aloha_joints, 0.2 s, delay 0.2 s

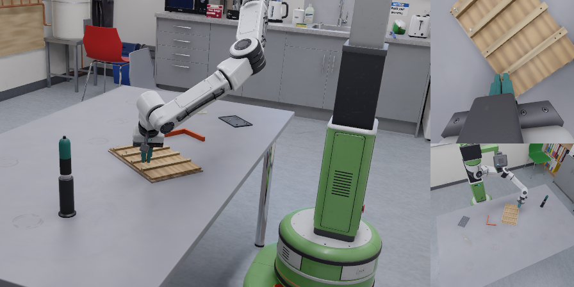R joints -112 67 115 62 -107 -65 116, 525 426 65, 25 -35 -90, -87 -50 -5, 6. Torso joints 538. Base. Camera -172 1807 682, 30 -89 -34, -94 -34 7
[-1.950, 1.168, 2.000, 1.082, -1.861, -1.127, 2.023, 0.07, 0.538, 0.000, 0.000, 0.000]

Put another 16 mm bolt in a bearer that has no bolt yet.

[-1.942, 1.144, 1.996, 1.042, -1.855, -1.122, 2.050, 0.05, 0.538, 0.000, 0.000, 0.000]
